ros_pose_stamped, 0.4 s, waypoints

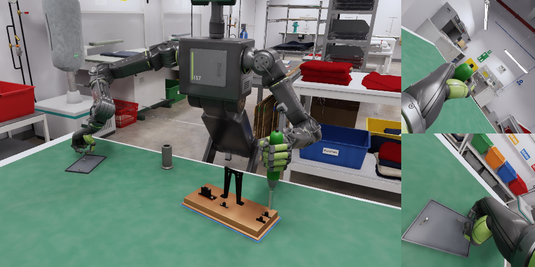R 448 -373 24, 0 1 -100, 19 -98 -1, 3, tips 18 34 106, 18 60 108, 6 44 74, -10 40 66, -21 39 60. L 569 366 242, 85 -52 6, -51 -85 -12, 0, tips 35 -63 103, 20 -36 70, 5 -35 70, -9 -31 65, -21 -30 63. Base. Camera 1270 567 562, -83 -42 -36, -46 89 1
right_pose: {position: {x: 0.4483, y: -0.3731, z: 0.0236}, orientation: {x: -0.995, y: -0.096, z: 0.000, w: 0.003}}
right_gripper: {position: 0.0027}
right_thumb: {thumb_x: 0.0178, thumb_y: 0.0341, thumb_z: 0.1064}
right_index: {index_x: 0.0180, index_y: 0.0598, index_z: 0.1082}
right_middle: {middle_x: 0.0058, middle_y: 0.0437, middle_z: 0.0739}
right_ring: {ring_x: -0.0101, ring_y: 0.0402, ring_z: 0.0664}
right_little: {little_x: -0.0214, little_y: 0.0388, little_z: 0.0599}
left_pose: {position: {x: 0.5694, y: 0.3658, z: 0.2418}, orientation: {x: 0.645, y: -0.227, z: 0.713, w: 0.154}}
left_gripper: {position: 0.0000}
left_thumb: {thumb_x: 0.0354, thumb_y: -0.0631, thumb_z: 0.1028}
left_index: {index_x: 0.0197, index_y: -0.0359, index_z: 0.0699}
left_middle: {middle_x: 0.0055, middle_y: -0.0345, middle_z: 0.0697}
left_ring: {ring_x: -0.0093, ring_y: -0.0308, ring_z: 0.0653}
left_little: {little_x: -0.0214, little_y: -0.0296, little_z: 0.0633}
base: {forward: 0.0000, left: 0.0000, turn_left: 0.000}

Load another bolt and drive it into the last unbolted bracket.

right_pose: {position: {x: 0.4536, y: -0.3708, z: 0.0177}, orientation: {x: -0.995, y: -0.099, z: 0.001, w: 0.007}}
right_gripper: {position: 0.0019}
right_thumb: {thumb_x: 0.0179, thumb_y: 0.0340, thumb_z: 0.1064}
right_index: {index_x: 0.0183, index_y: 0.0597, index_z: 0.1081}
right_middle: {middle_x: 0.0067, middle_y: 0.0432, middle_z: 0.0738}
right_ring: {ring_x: -0.0101, ring_y: 0.0404, ring_z: 0.0661}
right_little: {little_x: -0.0211, little_y: 0.0390, little_z: 0.0596}
left_pose: {position: {x: 0.5691, y: 0.3661, z: 0.2420}, orientation: {x: 0.646, y: -0.232, z: 0.710, w: 0.156}}
left_thumb: {thumb_x: 0.0342, thumb_y: -0.0665, thumb_z: 0.1012}
left_index: {index_x: 0.0205, index_y: -0.0440, index_z: 0.0559}
left_middle: {middle_x: 0.0055, middle_y: -0.0455, middle_z: 0.0577}
left_ring: {ring_x: -0.0103, ring_y: -0.0428, ring_z: 0.0531}
left_little: {little_x: -0.0215, little_y: -0.0395, little_z: 0.0481}
base: {forward: -0.0001, left: -0.0004, turn_left: 0.000}
